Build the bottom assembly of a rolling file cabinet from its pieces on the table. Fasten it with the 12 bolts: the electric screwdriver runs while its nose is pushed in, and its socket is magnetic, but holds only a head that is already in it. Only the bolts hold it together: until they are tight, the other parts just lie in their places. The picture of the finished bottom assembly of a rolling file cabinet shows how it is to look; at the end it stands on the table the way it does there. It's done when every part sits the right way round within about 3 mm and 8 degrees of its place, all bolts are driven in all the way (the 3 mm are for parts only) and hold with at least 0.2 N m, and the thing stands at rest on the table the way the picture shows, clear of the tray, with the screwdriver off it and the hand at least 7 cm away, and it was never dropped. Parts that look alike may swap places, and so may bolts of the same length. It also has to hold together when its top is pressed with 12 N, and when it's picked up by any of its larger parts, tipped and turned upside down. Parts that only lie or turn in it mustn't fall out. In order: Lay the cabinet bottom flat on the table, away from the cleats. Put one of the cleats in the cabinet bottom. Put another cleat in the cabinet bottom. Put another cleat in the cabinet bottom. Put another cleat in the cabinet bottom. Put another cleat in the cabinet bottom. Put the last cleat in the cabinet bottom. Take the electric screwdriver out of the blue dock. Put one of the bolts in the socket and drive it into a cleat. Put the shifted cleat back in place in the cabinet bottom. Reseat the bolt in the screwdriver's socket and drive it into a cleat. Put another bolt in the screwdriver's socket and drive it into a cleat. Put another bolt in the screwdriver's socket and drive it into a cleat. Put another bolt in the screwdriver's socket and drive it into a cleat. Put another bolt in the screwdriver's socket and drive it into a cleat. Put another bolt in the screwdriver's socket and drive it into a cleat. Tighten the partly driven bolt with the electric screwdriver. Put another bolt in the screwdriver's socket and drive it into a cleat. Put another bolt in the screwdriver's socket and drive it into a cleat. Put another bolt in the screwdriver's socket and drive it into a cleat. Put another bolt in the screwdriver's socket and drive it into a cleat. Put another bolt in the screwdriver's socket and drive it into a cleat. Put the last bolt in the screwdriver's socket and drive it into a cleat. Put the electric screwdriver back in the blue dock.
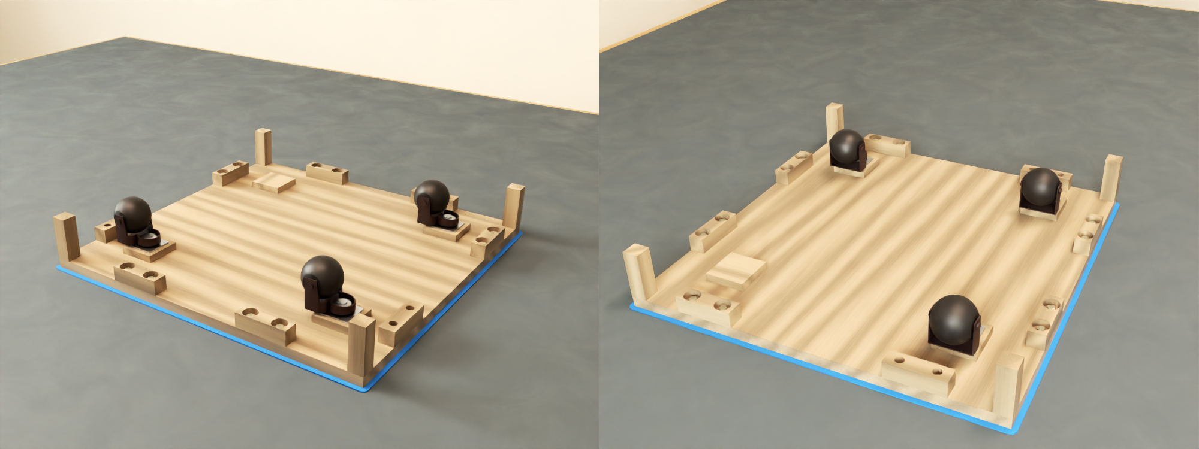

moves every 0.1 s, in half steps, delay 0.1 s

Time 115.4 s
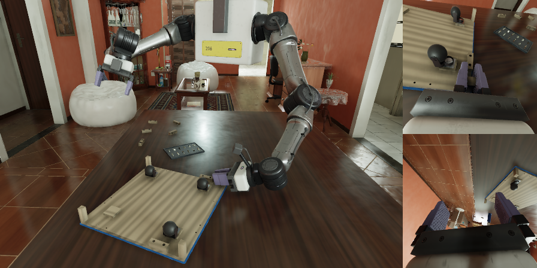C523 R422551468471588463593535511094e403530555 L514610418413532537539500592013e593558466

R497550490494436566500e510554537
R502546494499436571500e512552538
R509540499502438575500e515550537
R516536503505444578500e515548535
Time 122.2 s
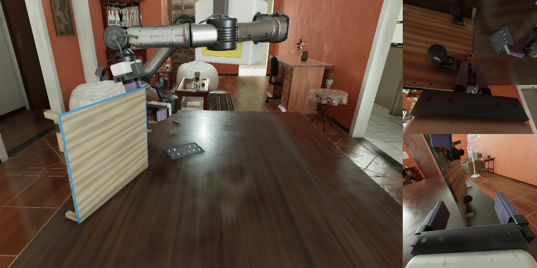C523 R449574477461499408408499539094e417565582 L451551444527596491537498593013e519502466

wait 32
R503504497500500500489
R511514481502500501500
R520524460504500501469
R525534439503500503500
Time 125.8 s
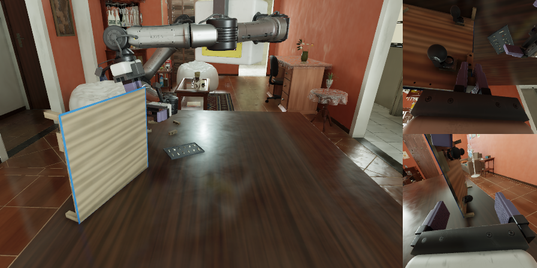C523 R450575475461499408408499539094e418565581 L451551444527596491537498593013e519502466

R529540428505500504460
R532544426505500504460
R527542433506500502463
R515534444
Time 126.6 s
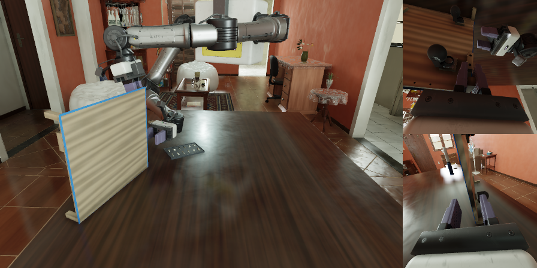C523 R457588451460501408408494539040e433570560 L451551444527596491537498593013e519502466

hold
hold
hold
hold
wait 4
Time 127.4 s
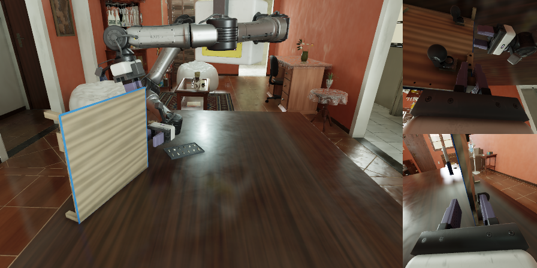C523 R456589449461502408408494539040e433569559 L451551444527596491537498593013e519502466

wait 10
R500500500500500500503
R496502492
R489504482500500500495
R484504471
R484504467500498500489
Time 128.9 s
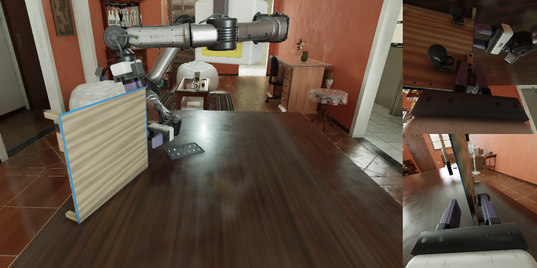C523 R455589446461502408408494539043e434569558 L451551444527596491537498593013e519502466

R485502465
R485500465500500500497
R486498468
R485500469
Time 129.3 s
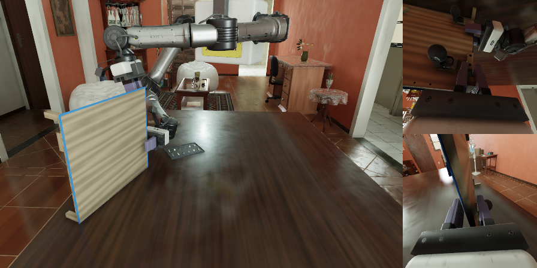C523 R451589439461501408408494539030e436567553 L451551444527596491537498593013e519502466

R488500479
hold
hold
R499502502502500501470
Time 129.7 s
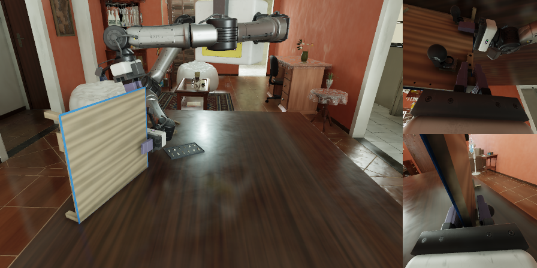C523 R450589435461501408408494539030e437566549 L451551444527596491537498593013e519502466

hold
hold
hold
hold
hold
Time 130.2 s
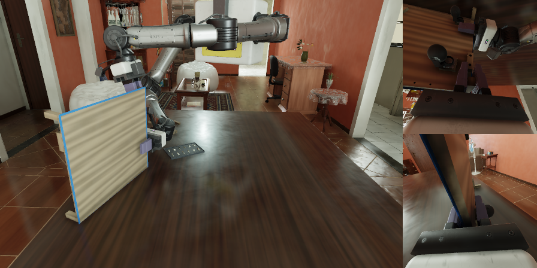C523 R449589435461502408408494539019e437566549 L451551444527596491537498593013e519502466

hold
L499506502
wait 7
L501508503501500503521
hold
hold
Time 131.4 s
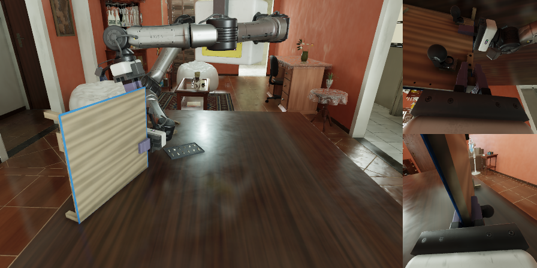C523 R449589435461502408408494539010e437566549 L451551444527596491537498593013e519502466

hold
hold
hold
L500498500500500500500
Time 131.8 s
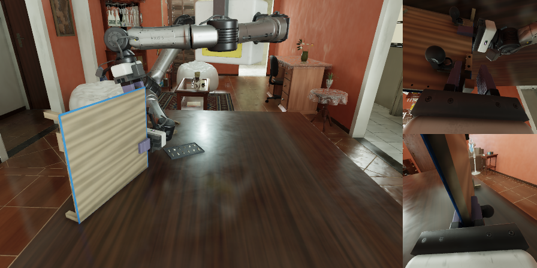C523 R449589435461502408408494539010e437566549 L451552444526596492537498593034e520503465

L496482501
L490460503
L491436507
L499426510500502500500e501454498
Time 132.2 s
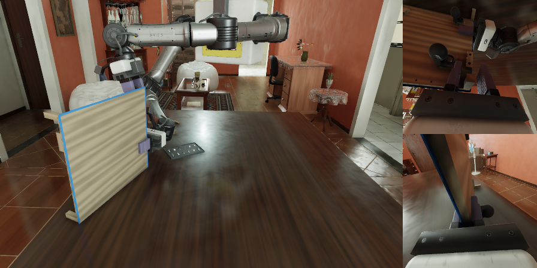C523 R449589435461502408408494539010e437566549 L450548444526596492537498593034e519501466

L529434508500506500500
R502500501500500500500 L564456503500508500500e572466444
Re492504499 L592476498500510500500e597460432
L602482499501510498500e603450440
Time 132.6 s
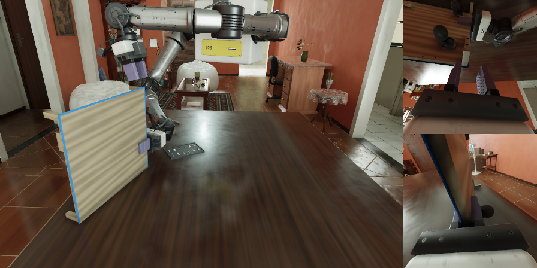C523 R449589435461502408408494539010e437566549 L455536446525596490540499591034e526493460

L604480498503512499500e605448447
L608486499503512499500e608452457
L609482497502512501500
L607484497501510498500
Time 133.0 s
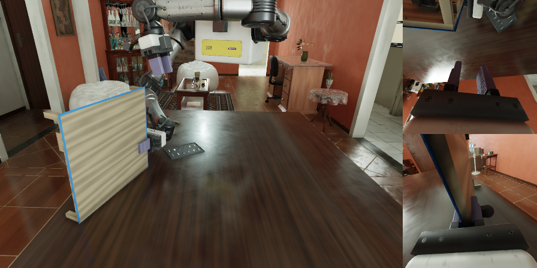C523 R449589435461502408408494539010e437565548 L476531446524596488548499588034e547483449

L605480496501510498500
L603480495501512498500e603482485
L603482495503512499500
L601482497503512499500
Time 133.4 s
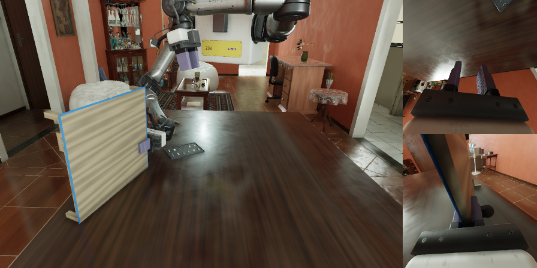C523 R449589435461502408408494539010e437565549 L497528445523596486555499584034e568479444

L602482497500510500500
L605480496500510500500
L607480497501512498500
L604482498501512498500e607496520
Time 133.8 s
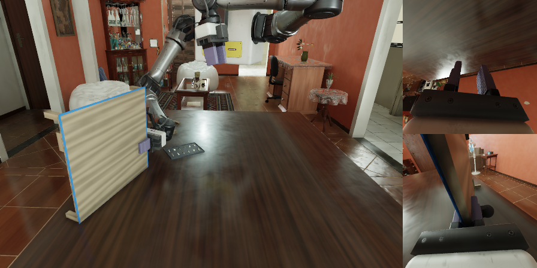C523 R449589435461502408408494539010e437565549 L518524444522596484561499579034e590478444

L604482498501512498500
L602480497501512498500
L602480499500510500500
L597482500500510500500
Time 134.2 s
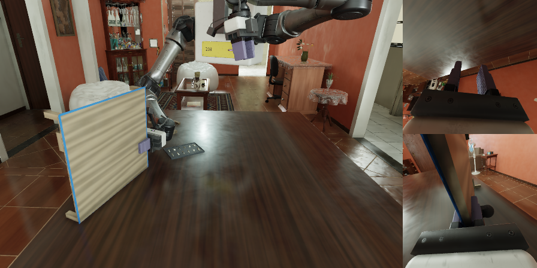C523 R449589435461502408408494539010e436566549 L539519443521596482568499573034e612478449

L582484501501508498500
L559486499501506498500
L534492499501504498500
hold
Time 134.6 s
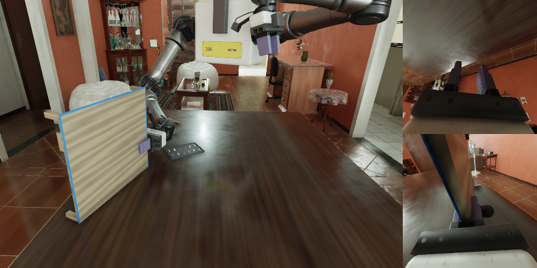C523 R449589435461502408408494539010e436566549 L556516443520596481572499569034e629481456

hold
L498500499500500500500
hold
hold
hold
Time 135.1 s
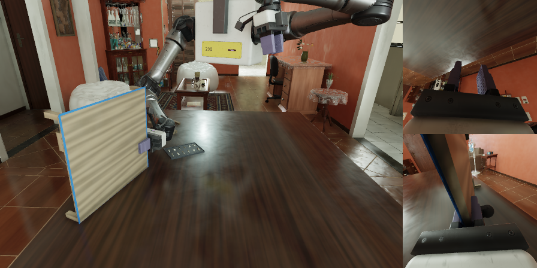C523 R449589435461502408408494539010e436566549 L557516443520596481573498568034e630481457

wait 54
R500500500 L501500498
R497500501 B501500501
R495500502 B501500502
R492500504500502500500 B500500503
R490500505 B499500504
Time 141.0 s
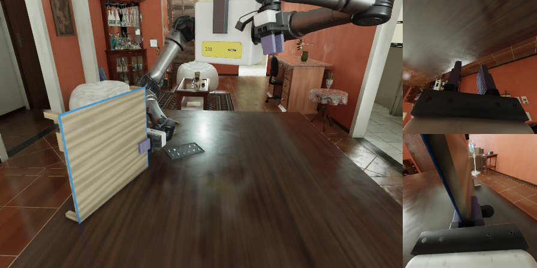C523 R449589435461502408408494539010e436566548 L558516443520596481573498569034e630481457

R487500506500502500500 B500500506
R484500509500504500500 B500501507
R482500511 B500500509
R479500512500504500500 B500500510
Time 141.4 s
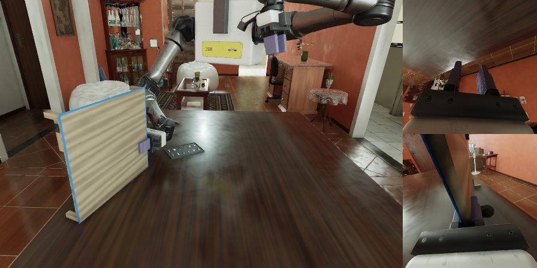C523 R449589435461502408408494539010e435566548 L560516443520596481572498570034e632481458

R478500514500504500500 B500500511
R474500514500506500500 B500501512
R473500516500506500500 B500501513
R471500517500506500500 B500500514
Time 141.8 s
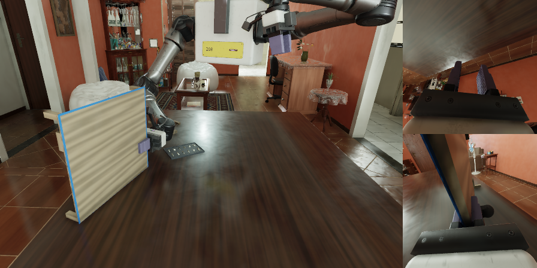C523 R449589435461502408408494539010e434566548 L564516444521596482569498572034e636481461

R468500519500506500500 B499500515
R466500520500508500500 B500500517
R462500523500508500500 B500501518
R462500523500508500500e481494519 B500501519
